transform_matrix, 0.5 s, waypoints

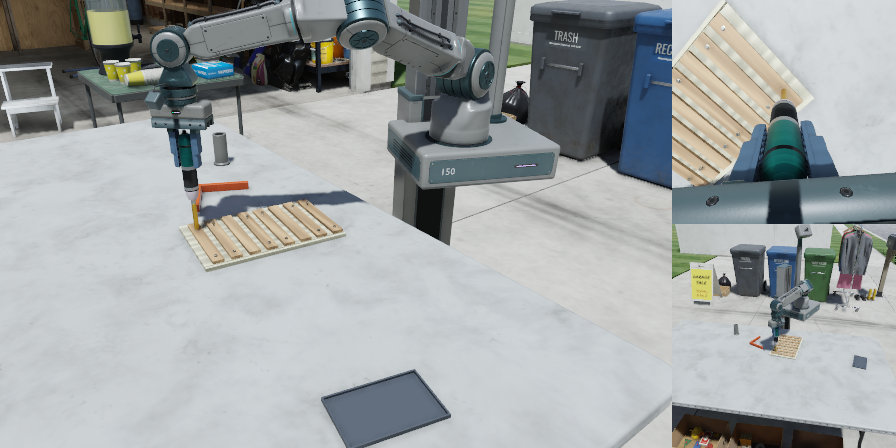R 203 -649 173, 0 0 -100, -36 -93 0, 30. Base. Camera 1304 -560 556, -88 17 -44, 20 98 0
matrix: 0.935 -0.356 0.001 0.203 -0.356 -0.935 0.001 -0.649 0.001 -0.002 -1.000 0.173; gripper: 0.030
base: 0.000 0.000 0.000

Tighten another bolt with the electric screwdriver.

matrix: 0.934 -0.357 0.003 0.203 -0.357 -0.934 -0.004 -0.650 0.005 0.002 -1.000 0.170; gripper: 0.000
base: 0.000 0.000 -0.001
